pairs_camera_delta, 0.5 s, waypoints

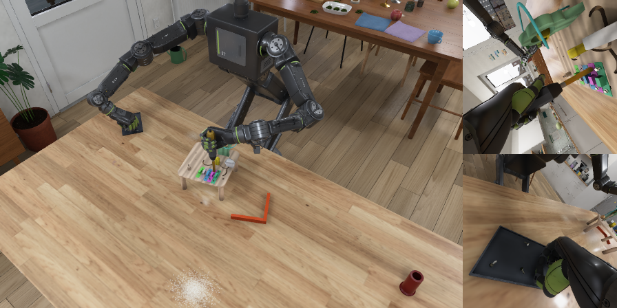R -477 -115 1712, 2 70 72, 100 -3 0, 0, tips 18 40 107, 19 53 108, 6 43 74, -10 40 66, -22 39 59. L -109 1 1264, -74 64 -19, 60 51 -62, 0, tips 65 -96 79, 21 -32 75, 5 -28 62, -11 -28 56, -27 -36 66. Base. Camera 1890, -2 -70 -71

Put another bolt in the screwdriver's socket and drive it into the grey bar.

R: position x=+0 y=-8 z=-9 rotation rx=+0.0 ry=+0.2 rz=+0.4 grip=+1 thumb thumb_x=+0 thumb_y=+1 thumb_z=-1 index index_x=+0 index_y=-2 index_z=-2 middle middle_x=+0 middle_y=+0 middle_z=-6 ring ring_x=+0 ring_y=+0 ring_z=-5 little little_x=+1 little_y=+1 little_z=-4 | L: position x=-1 y=+2 z=+3 rotation rx=-0.3 ry=+0.1 rz=+0.2 thumb thumb_x=-1 thumb_y=+0 thumb_z=+1 index index_x=+0 index_y=+0 index_z=-3 middle middle_x=+0 middle_y=-1 middle_z=-2 ring ring_x=+0 ring_y=-1 ring_z=-2 little little_x=+0 little_y=+0 little_z=-2 | base forward=+0 left=+0 turn_left=+0.0
